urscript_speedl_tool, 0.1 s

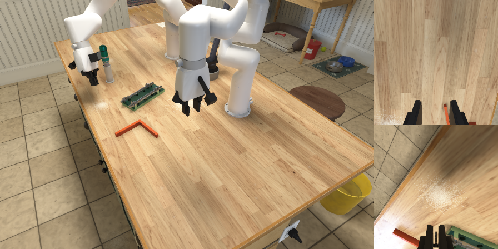R -439 647 1062, 21 92 -32, 34 24 91, 6. L 16 502 669, 0 100 0, -83 0 -56, 34. Camera 771, 0 66 76, 100 0 0

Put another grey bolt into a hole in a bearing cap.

speedl(in_tool([-0.162, 0.041, 0.115, -0.33, -0.47, 0.25]), a=5) # right
rq_move(254) # right
speedl(in_tool([0.000, 0.000, 0.000, 0.00, 0.00, 0.00]), a=5) # left
rq_move(157) # left
